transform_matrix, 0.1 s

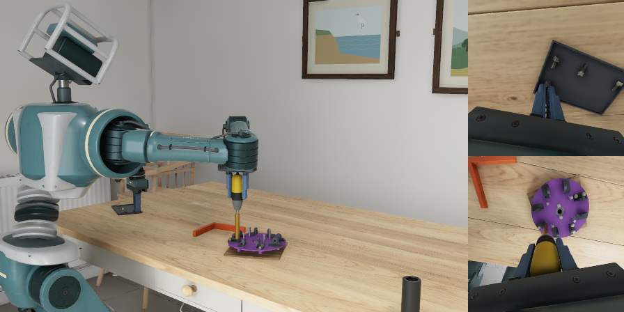R 441 -275 181, 1 0 -100, 41 -91 0, 36. L 529 348 18, 0 0 -100, 29 96 0, 4. Base. Camera -783 -1405 543, 72 68 -14, 68 -73 0
right matrix: 0.913 0.407 0.005 0.441 0.407 -0.913 0.003 -0.275 0.006 0.000 -1.000 0.181; gripper: 0.036
left matrix: -0.957 0.290 0.001 0.529 0.290 0.957 -0.002 0.348 -0.001 -0.002 -1.000 0.018; gripper: 0.004
base: 0.000 0.000 0.000

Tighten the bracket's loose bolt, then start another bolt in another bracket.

right matrix: 0.913 0.407 0.004 0.442 0.407 -0.913 0.002 -0.276 0.005 0.000 -1.000 0.181; gripper: 0.000
left matrix: -0.957 0.290 -0.002 0.529 0.290 0.957 0.000 0.349 0.001 0.000 -1.000 0.013; gripper: 0.000
